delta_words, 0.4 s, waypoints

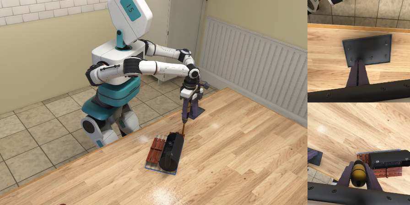R 229 896 1260, 0 100 0, -47 0 -88, 36. L 336 1077 1510, 14 98 -11, 61 0 79, 2. Base. Camera 1094, 3 55 83, 100 -6 0

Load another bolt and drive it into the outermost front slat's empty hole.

R right 2 down 3 near 1 tipaway 0 close 10 L down 2 tipaway 0 close 1 B500500500
